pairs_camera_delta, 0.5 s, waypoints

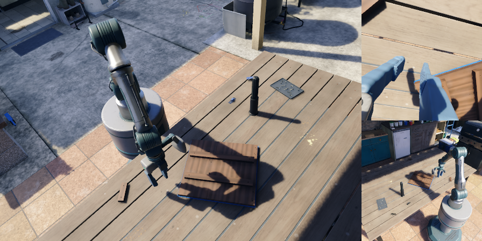R -72 229 1113, 16 67 72, 75 -56 35, 40. Base. Camera 1770, -15 -68 -72

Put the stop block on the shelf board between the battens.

position x=-122 y=+30 z=+1 rotation rx=+4.6 ry=+21.7 rz=+23.5 | base forward=+0 left=+0 turn_left=+0.0
